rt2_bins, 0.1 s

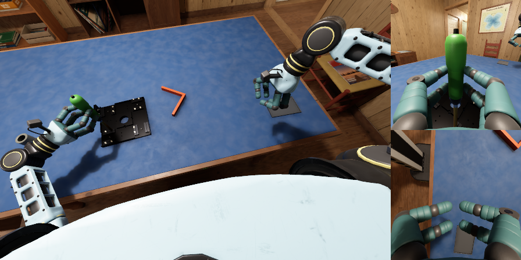R 367 -303 952, -3 26 -97, 99 11 0, 9, tips 19 -13 109, 19 13 109, -19 13 109, -19 -13 109. L 475 284 927, 63 -78 1, -78 -63 0, 22, tips 18 19 130, 19 -19 131, -19 -19 131, -19 19 130. Base. Camera 113 -14 1369, 43 -10 -90, -22 -97 0

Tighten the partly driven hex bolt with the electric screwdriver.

0 128 128 128 128 128 128 234 128 128 128 128 128 128 128 128 128 128 128 128 128 128 128 128 128 128 239 128 128 128 128 128 128 128 128 128 128 128 128 128 128 128
